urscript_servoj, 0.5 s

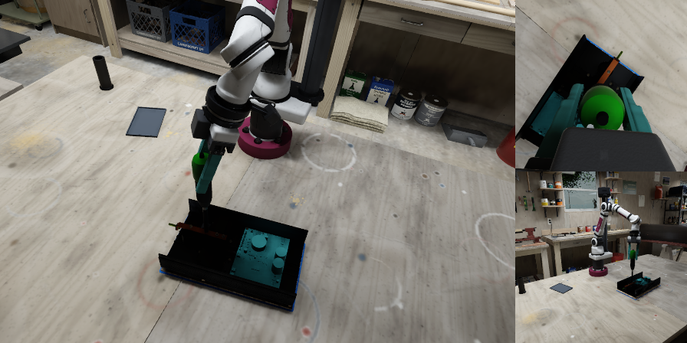R joints -10 17 99 -38 68 55, 416 7 1000, 17 -24 -95, -81 -59 0, 37. Camera 760 214 1432, -67 -20 -72, -36 93 8
servoj([-0.1775, 0.2937, 1.7343, -0.6554, 1.1831, 0.9574])
rq_move(137)

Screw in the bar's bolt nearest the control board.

servoj([-0.1808, 0.2838, 1.7482, -0.6500, 1.1713, 0.9667])
rq_move(190)
